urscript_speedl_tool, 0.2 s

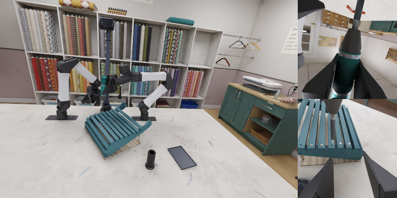R -333 412 860, 39 40 -83, -75 -38 -54, 62. L -265 311 811, -80 21 -57, 58 2 -81, 37. Camera 556, 4 37 93, 99 -11 0

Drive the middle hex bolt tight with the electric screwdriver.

speedl(in_tool([0.000, 0.000, 0.000, 0.00, 0.00, 0.00]), a=5) # right
rq_move(45) # right
speedl(in_tool([0.002, -0.019, -0.002, 0.17, 0.00, 0.06]), a=5) # left
rq_move(162) # left
